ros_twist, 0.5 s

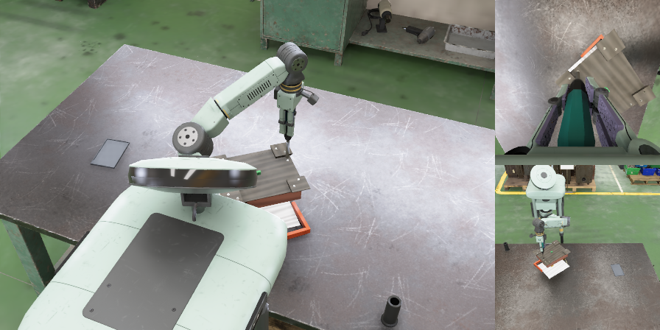R 761 6 330, 1 0 -100, -100 5 -1, 27. Base. Camera -529 -409 1448, 67 29 -69, 39 -92 -1

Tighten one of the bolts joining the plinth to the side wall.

twist: {linear: {x: 0.000, y: -0.005, z: -0.017}, angular: {x: 0.00, y: 0.00, z: 0.01}}
gripper: {position: 0.000}
cmd_vel: {linear: {x: 0.000, y: 0.000}, angular: {z: 0.000}}
